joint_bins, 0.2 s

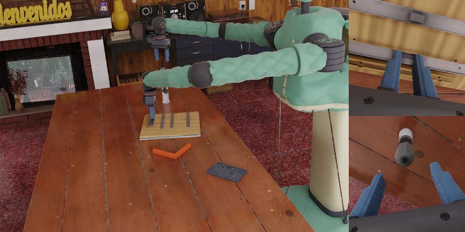R joints 62 77 -49 106 87 -104 -18, 674 -588 1040, 0 0 -100, 69 -72 0, 64. L joints 89 -2 -105 70 -87 75 -120, 802 -268 815, 0 0 -100, 22 98 0, 17. Torso joints 631. Camera 1000 1741 1659, -14 -91 -39, -98 19 -8

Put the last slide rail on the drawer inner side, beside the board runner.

128 128 128 128 128 128 128 149 126 128 127 128 127 126 128 24 128
